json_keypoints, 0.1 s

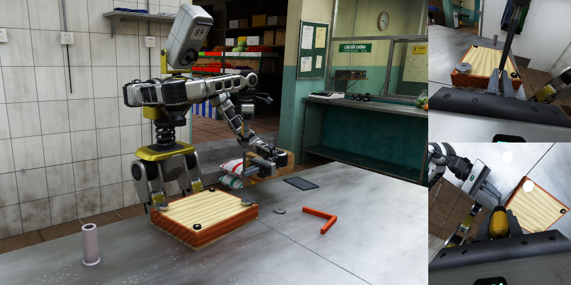R 432 29 296, 0 1 -100, 71 -70 -1, 31. L 432 39 129, -12 -99 -12, -99 12 0, 6. Base. Camera 1262 -963 587, -69 68 -25, 70 71 2
{"right": {"points": [431.9, 27.6, 415.7, 413.8, 46.8, 295.9, 449.8, 11.0, 295.5]}, "left": {"points": [446.3, 157.1, 143.4, 418.9, 40.4, 129.3, 444.8, 37.3, 129.2]}, "base": [0.0, 0.0, 0.000]}

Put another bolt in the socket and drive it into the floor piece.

{"right": {"points": [431.7, 27.7, 416.2, 424.5, 35.9, 296.3, 438.7, 21.8, 296.2]}, "left": {"points": [446.1, 157.2, 143.5, 414.6, 40.9, 129.6, 448.8, 36.8, 129.6]}}
